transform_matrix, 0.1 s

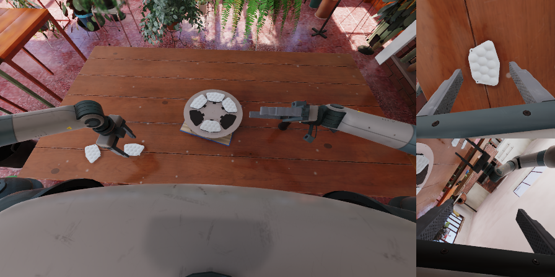R 432 -158 270, 0 100 1, -50 0 87, 120. L 374 391 50, 0 0 -100, 100 -6 0, 89. Base. Camera 115 3 704, 43 2 -90, 5 -100 0
right matrix: -0.866 -0.499 0.003 0.432 0.005 -0.003 1.000 -0.158 -0.499 0.866 0.005 0.270; gripper: 0.120
left matrix: 0.060 0.998 0.001 0.374 0.998 -0.060 -0.004 0.391 -0.004 0.001 -1.000 0.050; gripper: 0.089
base: 0.000 0.000 0.000

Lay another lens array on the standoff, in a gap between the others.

right matrix: -0.866 -0.501 0.003 0.432 0.005 -0.003 1.000 -0.158 -0.501 0.866 0.005 0.270
left matrix: 0.060 0.998 0.002 0.372 0.998 -0.060 -0.004 0.392 -0.004 0.002 -1.000 0.029
